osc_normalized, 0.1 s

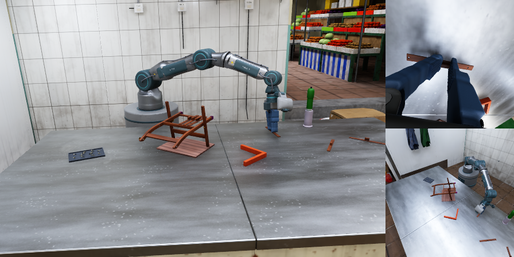R 486 643 29, 20 1 -98, 97 15 20, 17. Base. Camera 1906 202 534, -95 3 -32, 4 100 -3

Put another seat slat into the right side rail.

[0.018, -0.088, 0.082, -0.041, 0.028, 0.168, 0.74, 0.000, 0.000, 0.000]
